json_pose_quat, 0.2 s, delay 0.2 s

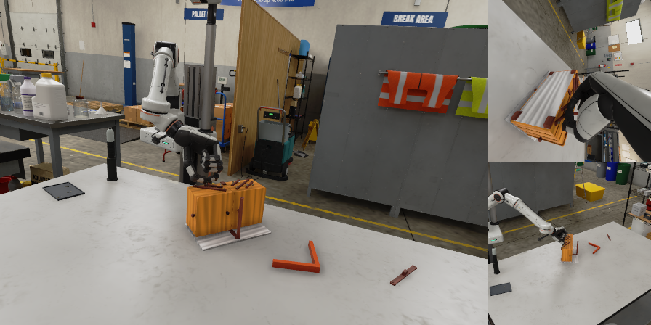R 479 648 161, 28 58 -77, -91 43 0, 0, tips 25 55 155, 26 76 157, 9 62 100, -14 58 90, -30 57 81. Base. Camera 1133 1188 503, -81 -51 -30, -55 83 10
{"arm": {"position": [0.479, 0.648, 0.161], "rotation": [0.289, -0.505, 0.793, 0.181], "gripper": 0.000, "thumb": [0.025, 0.055, 0.155], "index": [0.026, 0.076, 0.157], "middle": [0.009, 0.062, 0.100], "ring": [-0.014, 0.058, 0.090], "little": [-0.030, 0.057, 0.081]}, "base": [0.000, 0.000, 0.000]}

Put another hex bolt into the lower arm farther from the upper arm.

{"arm": {"position": [0.478, 0.648, 0.161], "rotation": [0.335, -0.491, 0.775, 0.213], "thumb": [0.025, 0.057, 0.154], "index": [0.026, 0.076, 0.156], "little": [-0.030, 0.056, 0.081]}}
